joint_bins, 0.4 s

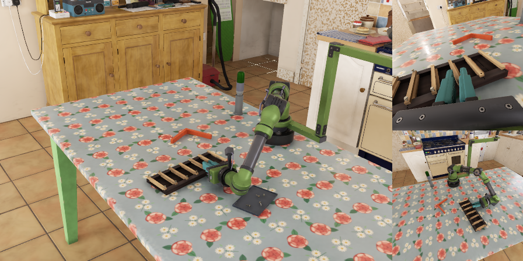R joints -42 76 -18 58 -85 130 -90, 436 88 40, -13 -97 -20, -99 13 0, 13. Camera 1245 1129 814, -53 -73 -43, -82 58 2

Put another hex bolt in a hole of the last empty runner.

126 112 132 135 133 125 132 36
